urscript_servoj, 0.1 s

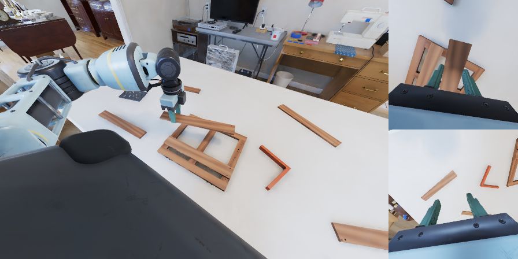R joints 140 68 -79 126 -77 103 -121, 415 -310 1049, 21 0 -98, 0 100 0, 62. L joints 112 64 -79 113 87 -94 -23, 471 330 878, 0 1 -100, 95 33 0, 44. Torso joints 357. Base. Head 35 50. Camera 194 44 1254, 53 37 -77, 57 -82 0
servoj([2.4382, 1.1942, -1.3758, 2.1951, -1.3475, 1.7939, -2.1110]) # right
rq_move(111) # right
servoj([1.9476, 1.1152, -1.3867, 1.9651, 1.5206, -1.6423, -0.3961]) # left
rq_move(153) # left
set_torso([0.357])
set_base([0.000, 0.000, 0.0000])
set_head([0.6093, 0.8731])

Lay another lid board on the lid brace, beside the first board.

servoj([1.9321, 1.1033, -1.3929, 1.9523, 1.5047, -1.6270, -0.4279]) # left
rq_move(166) # left
set_base([0.000, 0.000, 0.0003])
